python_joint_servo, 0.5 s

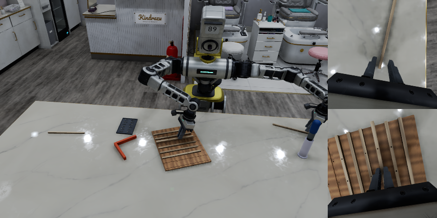R joints 103 22 -114 102 -93 84 -34, 438 -120 39, 13 -30 -95, -92 -40 0, 9. L joints 116 102 -117 77 -85 97 -131, 255 603 40, -7 -23 -97, -95 30 0, 32. Torso joints 288. Base. Camera 1492 -57 940, -82 -12 -57, -15 99 0
right.servo_j([1.797, 0.378, -1.991, 1.779, -1.619, 1.472, -0.601])
right.gripper.move(0.009)
left.servo_j([2.032, 1.778, -2.035, 1.344, -1.478, 1.695, -2.281])
left.gripper.move(0.032)
torso.move(0.288)
base.move(0.000, 0.000, 0.000)

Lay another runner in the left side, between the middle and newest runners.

right.servo_j([1.796, 0.400, -1.999, 1.831, -1.677, 1.433, -0.557])
right.gripper.move(0.000)
left.servo_j([2.033, 1.779, -2.034, 1.345, -1.478, 1.696, -2.280])
